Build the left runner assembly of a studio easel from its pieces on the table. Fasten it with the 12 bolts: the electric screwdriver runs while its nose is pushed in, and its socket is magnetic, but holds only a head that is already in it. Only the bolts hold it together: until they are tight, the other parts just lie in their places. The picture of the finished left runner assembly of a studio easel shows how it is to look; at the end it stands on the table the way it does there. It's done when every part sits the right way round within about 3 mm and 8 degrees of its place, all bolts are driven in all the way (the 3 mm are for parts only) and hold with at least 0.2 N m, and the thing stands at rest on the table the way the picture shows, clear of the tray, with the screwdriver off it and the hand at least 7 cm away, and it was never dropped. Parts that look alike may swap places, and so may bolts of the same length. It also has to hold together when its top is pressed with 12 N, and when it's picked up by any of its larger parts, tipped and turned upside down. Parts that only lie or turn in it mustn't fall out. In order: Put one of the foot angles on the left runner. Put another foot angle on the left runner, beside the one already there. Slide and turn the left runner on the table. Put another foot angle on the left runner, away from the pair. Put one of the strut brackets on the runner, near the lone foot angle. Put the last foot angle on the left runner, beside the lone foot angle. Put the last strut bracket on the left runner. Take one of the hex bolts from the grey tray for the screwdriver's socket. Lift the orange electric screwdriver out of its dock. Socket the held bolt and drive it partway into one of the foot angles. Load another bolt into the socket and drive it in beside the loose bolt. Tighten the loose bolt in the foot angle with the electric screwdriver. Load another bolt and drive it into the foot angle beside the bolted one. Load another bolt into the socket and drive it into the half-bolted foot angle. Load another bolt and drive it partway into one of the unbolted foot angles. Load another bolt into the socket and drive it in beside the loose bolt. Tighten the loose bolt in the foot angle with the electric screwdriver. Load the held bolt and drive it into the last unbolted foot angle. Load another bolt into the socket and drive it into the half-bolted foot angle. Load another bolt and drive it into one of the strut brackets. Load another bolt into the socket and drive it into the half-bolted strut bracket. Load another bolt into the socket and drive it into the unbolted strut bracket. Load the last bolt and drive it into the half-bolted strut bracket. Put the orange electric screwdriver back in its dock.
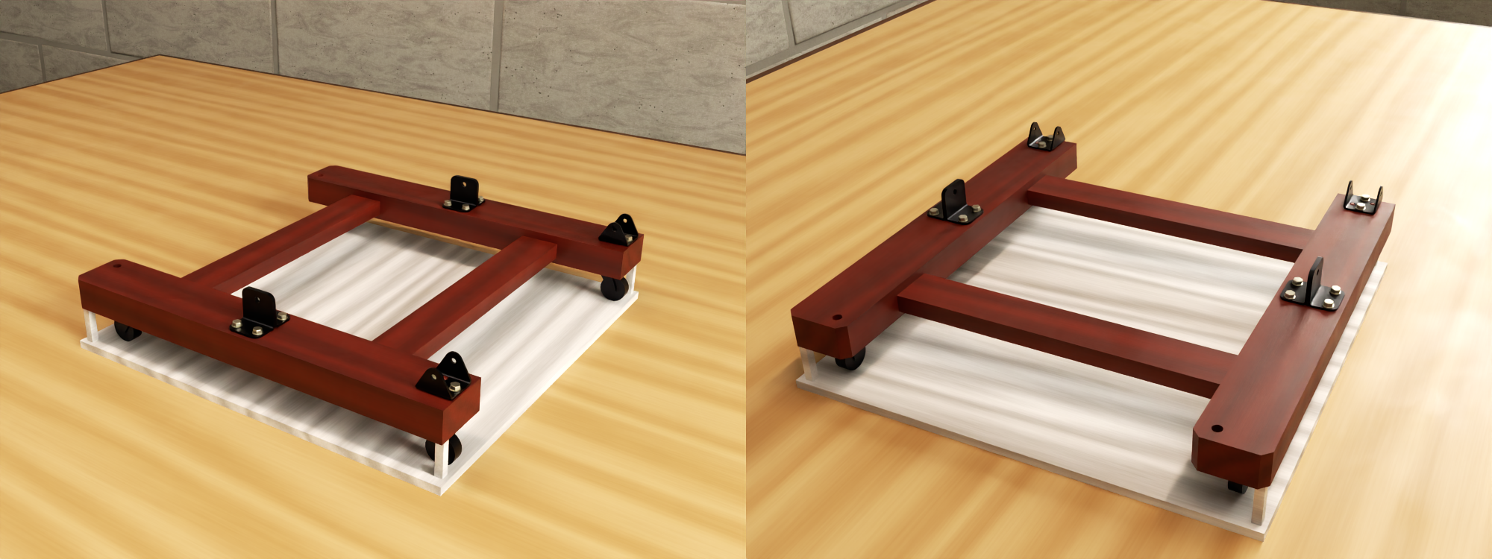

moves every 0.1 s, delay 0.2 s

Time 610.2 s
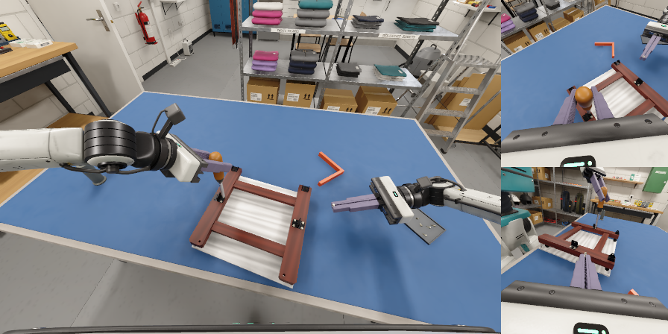C549 R562623317405531499499501600002e628556258 L480592335550570550570500429035e379531274

L500495500
hold
hold
hold
hold
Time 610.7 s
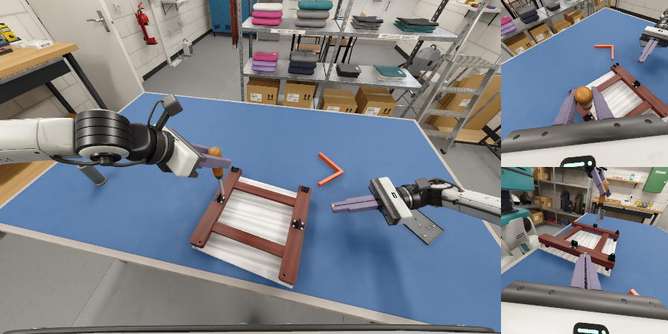C549 R562624317405531499499501600002e627557258 L480589335550570550570500429035e378529273

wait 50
L500498500
L500497500
L504495499
L510494498
L521493496
L531492494500501500500
L540492493
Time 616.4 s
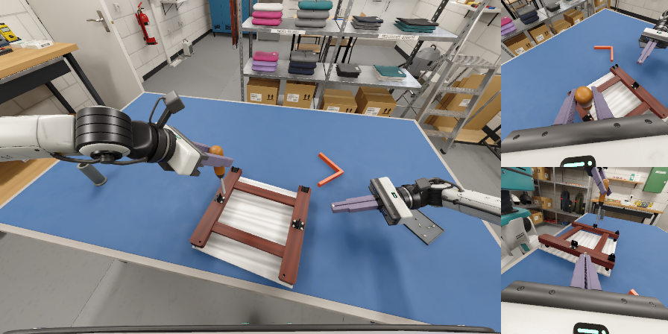C549 R562624317405531499499501600002e627557258 L482587335550570550571500429035e380529275

L546493493500501499500
L550493492500502499500e541494531
Re500500500 L551494491
L550494491
L550495492500501500500e548495521
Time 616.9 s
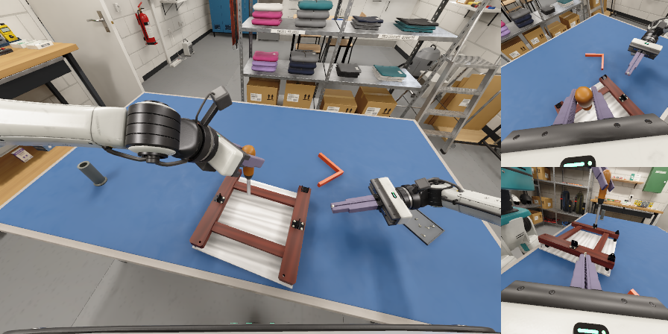C549 R562625317405531499499501600002e627557259 L505585331552570549569500428035e396528290

L551491492
L550494491500501500500
L551494491500502499500
L551493492
L550494491
